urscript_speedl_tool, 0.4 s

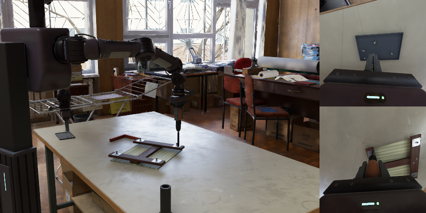R 99 454 1826, 0 100 0, -58 0 -81, 34. L -583 602 2131, 6 100 -4, -31 5 95, 2. Base. Camera 651, 0 21 98, 100 0 0

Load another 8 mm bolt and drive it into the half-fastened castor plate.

speedl(in_tool([0.001, -0.001, 0.003, 0.00, 0.00, 0.00]), a=5) # right
rq_move(253) # right
speedl(in_tool([-0.088, -0.095, -0.007, 0.12, -0.18, 1.69]), a=5) # left
rq_move(255) # left
set_base([0.000, 0.000, 0.000])
